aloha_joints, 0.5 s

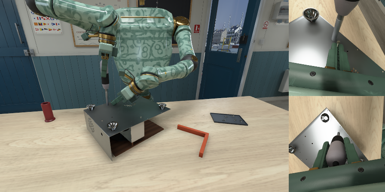R joints 112 43 -111 124 -122 105 -50, 389 -212 255, 2 -20 -98, -100 -9 0, 31. L joints 54 -1 -69 67 112 -73 133, 393 -178 121, -32 -73 -61, -91 41 0, 2. Torso joints 351. Base. Camera 980 -120 364, -93 13 -35, 14 99 -1
[0.950, -0.009, -1.205, 1.169, 1.946, -1.272, 2.319, 0.01, 1.960, 0.759, -1.935, 2.163, -2.130, 1.828, -0.865, 0.28, 0.351, 0.000, 0.000, 0.000]

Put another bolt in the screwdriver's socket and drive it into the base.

[0.942, -0.018, -1.223, 1.145, 1.914, -1.263, 2.315, 0.00, 1.974, 0.795, -1.925, 2.233, -2.163, 1.816, -0.817, 0.19, 0.351, 0.000, 0.000, 0.000]
